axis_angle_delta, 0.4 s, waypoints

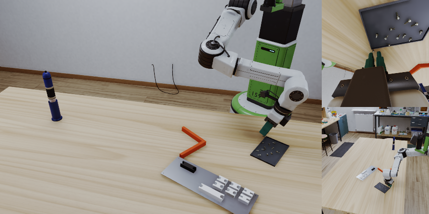R 598 366 35, 5 -32 -95, 99 14 1, 11. Base. Camera 1517 776 721, -56 -64 -53, -75 66 0

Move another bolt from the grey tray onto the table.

position: 2.8 6.2 1.0; rotation: -0.34 -0.08 0.94 12.8; gripper: 1.5
base: 0.0 0.0 0.0
